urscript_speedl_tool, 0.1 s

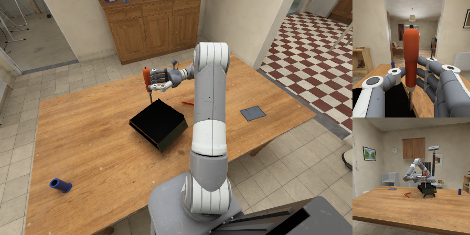R -134 490 603, -90 -1 -43, -43 4 90, 22, tips 0 -24 175, 30 21 178, 0 21 178, -30 23 178. Base. Camera 775, 0 79 62, 100 0 0

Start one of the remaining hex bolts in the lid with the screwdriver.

speedl(in_tool([0.000, 0.000, 0.000, 0.00, 0.00, 0.00]), a=5)
rq_move(242)
set_thumb([0.000, 0.000, 0.000])
set_index([0.000, 0.000, 0.000])
set_middle([0.000, 0.000, 0.000])
set_ring([0.000, 0.000, 0.000])
set_base([0.000, 0.000, 0.00])
